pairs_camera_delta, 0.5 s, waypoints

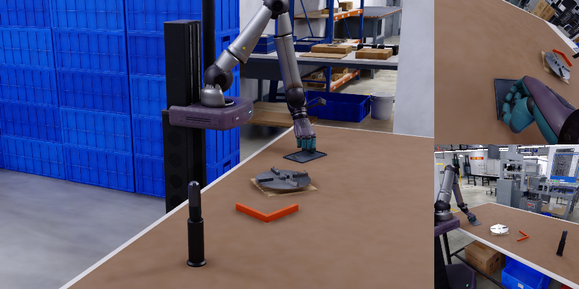R 362 32 2244, 10 92 38, 16 36 -92, 0, tips 17 37 106, 18 57 108, 7 43 75, -10 40 66, -21 39 59. Base. Camera 682, -1 -96 -29

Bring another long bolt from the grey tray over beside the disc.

position x=+0 y=+1 z=+0 grip=+1 thumb thumb_x=+0 thumb_y=+0 thumb_z=+0 index index_x=+0 index_y=+1 index_z=+1 middle middle_x=+0 middle_y=+0 middle_z=+0 ring ring_x=+0 ring_y=+0 ring_z=+0 little little_x=+0 little_y=+0 little_z=+0 | base forward=+0 left=+0 turn_left=+0.0
